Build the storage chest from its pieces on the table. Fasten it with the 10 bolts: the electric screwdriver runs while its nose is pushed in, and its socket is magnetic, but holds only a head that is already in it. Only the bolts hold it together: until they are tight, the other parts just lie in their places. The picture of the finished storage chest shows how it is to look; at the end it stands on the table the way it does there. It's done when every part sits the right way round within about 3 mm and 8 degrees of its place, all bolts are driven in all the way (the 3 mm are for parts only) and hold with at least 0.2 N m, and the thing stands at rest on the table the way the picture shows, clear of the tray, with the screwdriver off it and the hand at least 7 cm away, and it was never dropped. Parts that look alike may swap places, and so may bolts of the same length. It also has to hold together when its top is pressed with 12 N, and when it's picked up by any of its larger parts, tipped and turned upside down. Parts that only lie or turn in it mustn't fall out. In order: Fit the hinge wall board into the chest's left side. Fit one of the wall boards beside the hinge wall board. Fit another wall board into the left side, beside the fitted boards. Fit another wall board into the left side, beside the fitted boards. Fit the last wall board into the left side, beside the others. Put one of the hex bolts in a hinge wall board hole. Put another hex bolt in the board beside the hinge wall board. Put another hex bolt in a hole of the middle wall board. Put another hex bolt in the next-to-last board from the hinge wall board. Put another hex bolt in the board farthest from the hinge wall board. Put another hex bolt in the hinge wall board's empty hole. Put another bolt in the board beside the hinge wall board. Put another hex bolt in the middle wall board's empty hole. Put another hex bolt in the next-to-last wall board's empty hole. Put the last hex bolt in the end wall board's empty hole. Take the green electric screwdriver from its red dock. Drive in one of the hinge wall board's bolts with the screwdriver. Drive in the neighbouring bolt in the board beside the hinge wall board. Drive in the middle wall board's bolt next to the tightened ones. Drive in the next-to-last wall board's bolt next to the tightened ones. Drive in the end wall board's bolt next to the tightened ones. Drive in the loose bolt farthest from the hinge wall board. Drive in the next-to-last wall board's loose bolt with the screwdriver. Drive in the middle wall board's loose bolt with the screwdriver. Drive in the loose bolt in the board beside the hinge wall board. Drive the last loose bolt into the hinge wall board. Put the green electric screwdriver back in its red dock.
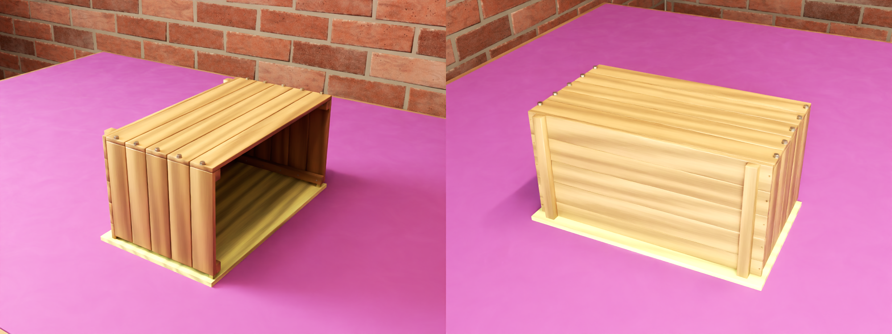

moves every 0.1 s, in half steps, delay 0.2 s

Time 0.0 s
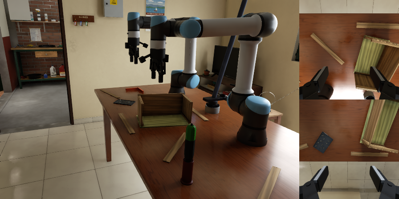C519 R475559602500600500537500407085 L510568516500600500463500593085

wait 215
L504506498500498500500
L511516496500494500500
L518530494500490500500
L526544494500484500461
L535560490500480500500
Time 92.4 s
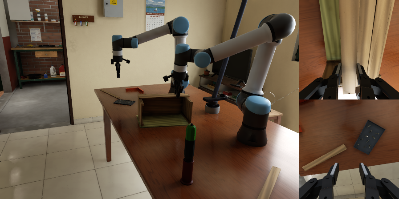C519 R438599672501600504503504400046 L544601566498598519483481597030

R470586551497574503500
R470584551497572503500
R475580544497564503500
R477574536497554503500
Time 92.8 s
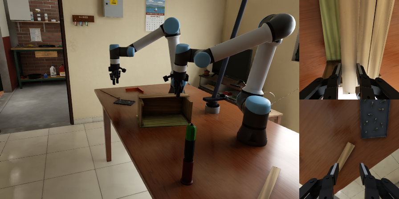C519 R431617683501600502449502414046 L544601566498598519483481597030

R481570528499542502500
R487562518499528502500
R492550509500516503500
R497536503500506503500
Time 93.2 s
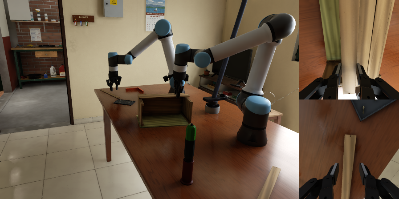C519 R427633690501600500424501435046 L544601566498598518483482597030

R500522500
R500512500
R498504499
hold
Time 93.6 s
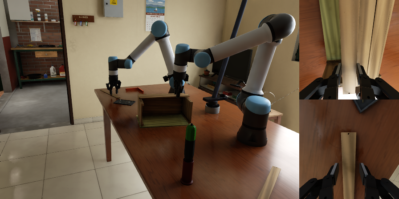C519 R426638690500600500422500437046 L544601566498598518483482597030

hold
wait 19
L497502500500500503500
L497506500
L497506500
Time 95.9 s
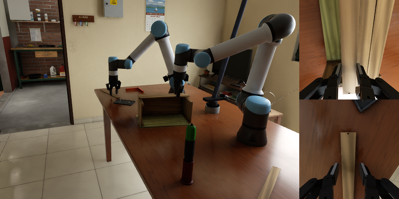C519 R426638690500600500422500437046 L544601566498598519483481597030

L497506500
L498506499
L500506500
L500504500
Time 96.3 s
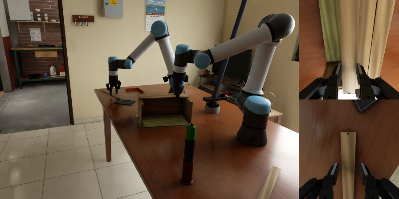C519 R426638690500600500422500437046 L543602566497598519483481597030

hold
L500502500
hold
L500502500
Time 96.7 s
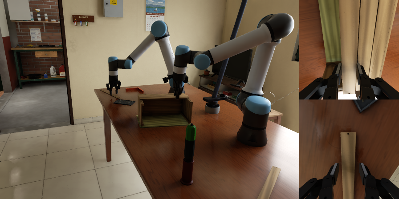C519 R426638690500600500422500437046 L543603566497598519483481597030

hold
hold
L500500500
hold
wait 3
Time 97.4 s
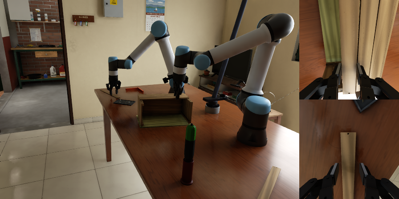C519 R426638690500600500422500437046 L543604566497598519483481597030

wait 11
L500500500500500500514
L500500500500500500507
hold
hold
hold
hold
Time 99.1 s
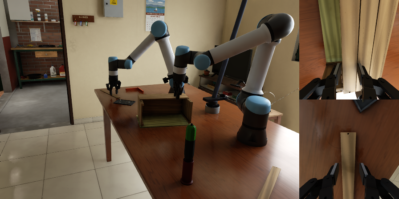C519 R426638690500600500422500437046 L543604566497598519483481597038

L500498500
L500496500
hold
hold
hold
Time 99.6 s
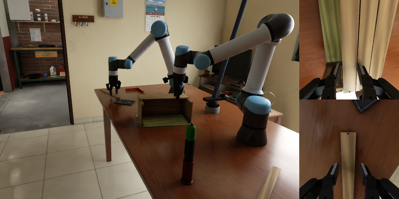C519 R426638690500600500422500437046 L543603566497598519483481597038

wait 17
L500500503
L500498503
L500498503
L500498503
hold
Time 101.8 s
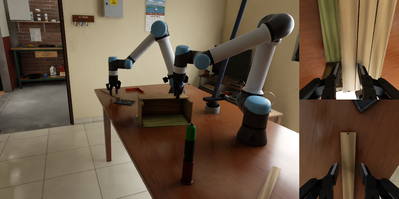C519 R426638690500600500422500437046 L543603566497598519483481597038

L499500502
L499500502
hold
L502500501
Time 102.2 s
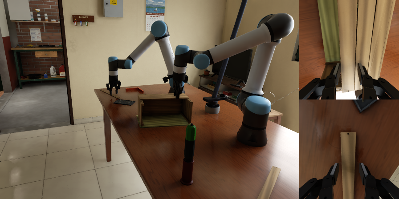C519 R426638690500600500422500437046 L543603567497598519483481597038

hold
hold
hold
hold
hold
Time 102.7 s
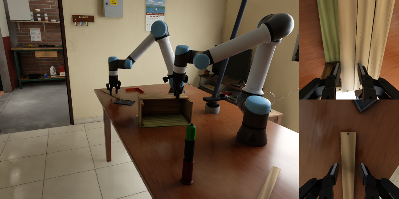C519 R426638690500600500422500437046 L543603567497598519483481597038

hold
hold
hold
L499500502
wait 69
R502502501
R500504503
R498506506
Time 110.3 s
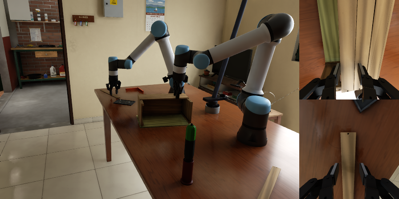C519 R426638690500600500422500437046 L543603567497598518483481597038

R498508506
R499510504
R499510502
R499508502
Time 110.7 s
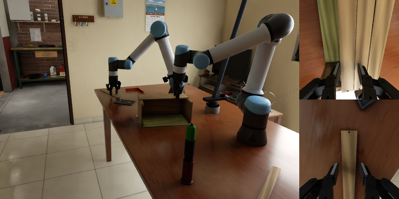C519 R426640691500600500422500437046 L543603567497598519483481597038

R500506500
R500506500
R500504500
hold
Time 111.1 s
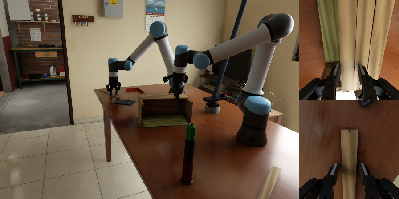C519 R426642691500600500422500437046 L543603567497598518483481597038

R500500500
R500500500500500500478
hold
hold
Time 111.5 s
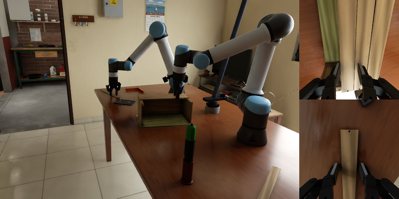C519 R426642691500600500422500437044 L543603567497598518483481597038

hold
hold
R500500500
R500500500500500500490
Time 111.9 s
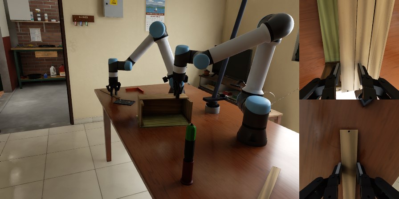C519 R426642691500600500422500437031 L543603567497598518483481597038

hold
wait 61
R500496500
R500488500
R501474498 L500494500
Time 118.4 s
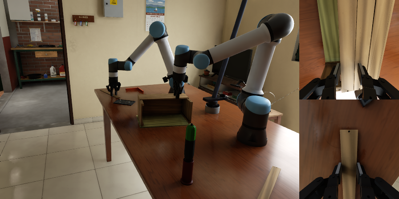C519 R426642691500600500422500437031 L543603567497598519483481597038

R504462495 L501486498
R510446488501496498500 L501478490500498500500
R518432479503492500500 L497474479
R526422470503490500500 L493470465500496500500
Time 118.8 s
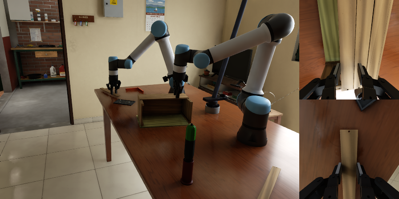C519 R427634690500600500423500436031 L543600566497598519483481597038

R535420462503488500500 L489466448498494499500
R539420454503486500500 L486468430497494497500
R542422451503484497500 L484476415497492497500
R543420447503484497500 L481478405497490497500
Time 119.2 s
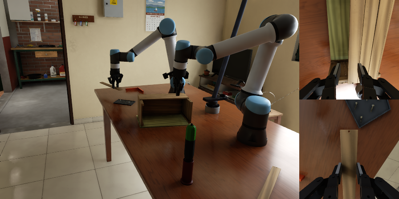C519 R433618683499600502428501430031 L542594557497598518480482596038

R543418447504484498500 L478480402497490497508
R543420450504484498500 L481480402497490497500
R544422451503484497500 L487482402495490496500
R548432447503484497500 L497484405495490496500
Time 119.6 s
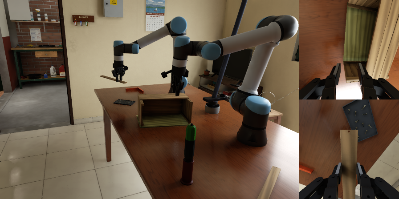C519 R442601672499600505437503422031 L537589537497599517472483595046

R551446441504486498500 L507488406497490497500
R556462435504486498500 L521492408496490499500
R562476427503484497500 L534496411494490498500
R565488424501484498500 L544498414494490498500
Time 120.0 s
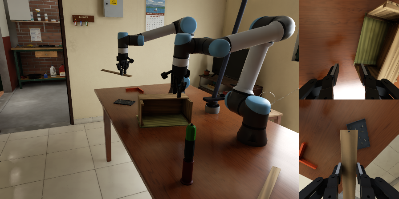C519 R453587660499600507446506416031 L538586516498599515465485592046

R568496421501484498500 L550498414495490496500
R570500421503484497500 L551498412497490497500
R571502424504484498500 L550502414497490497500
R570502421503484500500 L550502414495490496500
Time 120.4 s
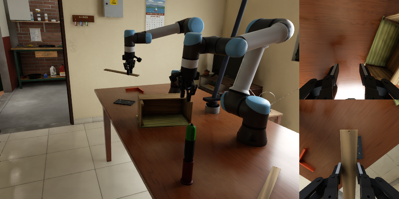C519 R468585643499600510457508410031 L548585497498599513458487590046

R569504422501484498500 L552504415495490496500
R569502422503484497500 L553502414494490498500
R570500421503486497500 L553498411494490498500
R572498419503486497500 L554498409497490497500
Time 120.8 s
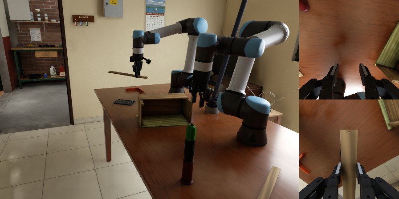C519 R485585624498599513470512405031 L560586475498599510450490586046

R573498421503484497500 L554502412497490497500
R573500421501484496500 L556506413495490496500
R569500420501484496500 L556508416495490496500
R568502421503484497500 L557516428497490497500
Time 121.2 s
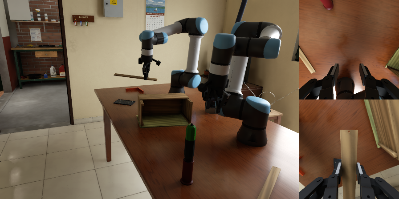C519 R499585609498599515480515403031 L571585458498600509444492583046

R568504421503484497500 L559528440497490497500
R566508420503484497500 L563542451494490498500
R565514421503486497500 L569554462494490498500
R565520421503486497500 L572562472497490497500
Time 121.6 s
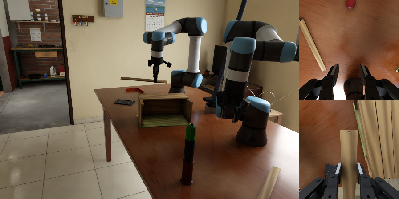C519 R514585591498598518492517402031 L584590444499600507438494578046

R568522421501484496500 L574568479497490497500
R568522424501484496500 L574568479494490498500
R566524423503484497500 L573568476494488498500
R557528430503486497500 L575566477496488499500
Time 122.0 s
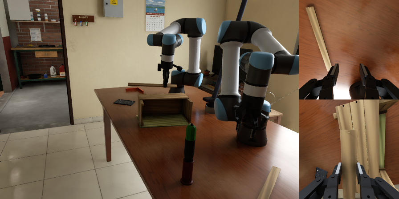C519 R531590572497598520506520402031 L602606437499600504432496573046

R549532442503488497500 L578570480497490497500
R538532459500492497500 L571568479497492497500
R528532471500496497500 L562568480497492497500
R516526485498498499500 L550564485494492498500
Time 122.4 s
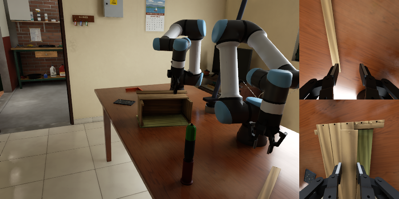C519 R542597560497597523515523404031 L618620432499600503426497567046

R507520495 L536560492
R500510500 L522552495497496497500
L510544498
R498500499 L503532500
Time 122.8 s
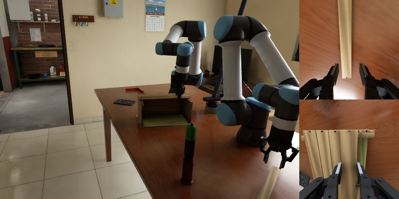C519 R545601558497598522516522404031 L626632430499600501424498564046

L499520502
L498510499
hold
L500502500
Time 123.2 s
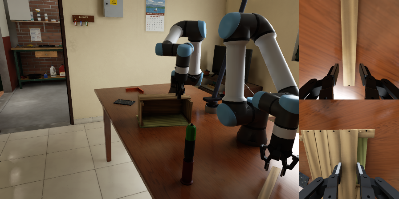C519 R544601557497598522516522404031 L626638429500600501423499564046

hold
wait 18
R502502501500498500500
R502506501
R501506498
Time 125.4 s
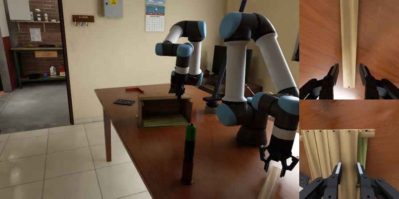C519 R545601558497598522516522404031 L626638429500600500423500564046

R501506498
R500506500
R500506500
R500504500
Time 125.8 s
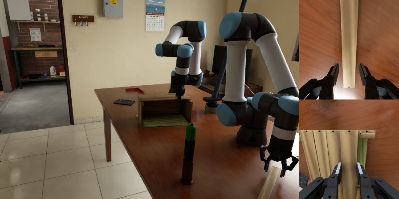C519 R545602557497598522517522404031 L626638429500600500423500564046

R502504501
hold
R500502500
R500502500
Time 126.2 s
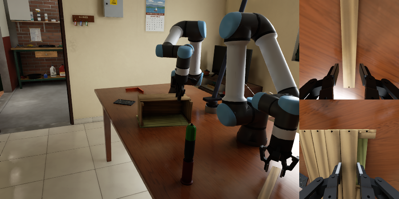C519 R545603557497598522516522404031 L626638429500600500423500564046

hold
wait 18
R500502500500500500514
R500502500500500500507
R500500500
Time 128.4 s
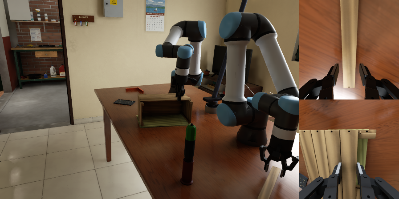C519 R545603557497598522516522404039 L626638429500600500423500564046

hold
hold
hold
R500498500
hold
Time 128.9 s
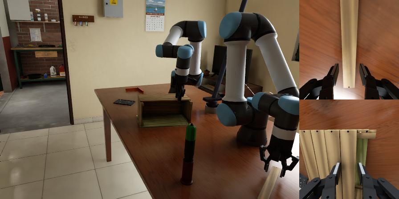C519 R545603557497598522516522404038 L626638429500600500423500564046

R500498500
hold
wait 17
R500500503
R500498503
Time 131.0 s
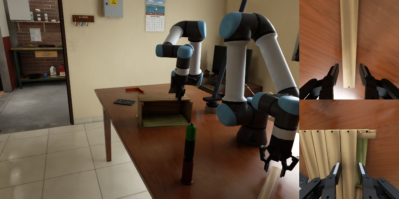C519 R545603557497598522516522404038 L626638429500600500423500564046

R500496503
R499498504
hold
hold
